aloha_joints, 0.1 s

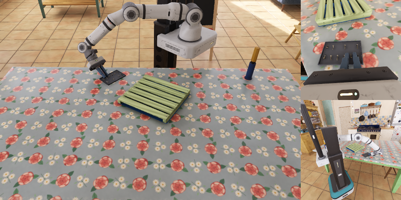R joints 125 78 52 38 88 37, -171 -569 782, 78 5 -62, 6 -100 0, 12. Torso joints 518. Base. Camera 957 -1316 1672, -54 55 -64, 72 69 0
[2.179, 1.368, 0.904, 0.672, 1.544, 0.641, 0.11, 0.518, 0.000, 0.000, 0.000]

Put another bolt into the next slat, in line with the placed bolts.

[2.179, 1.374, 0.902, 0.672, 1.541, 0.638, 0.11, 0.518, 0.000, 0.000, 0.001]
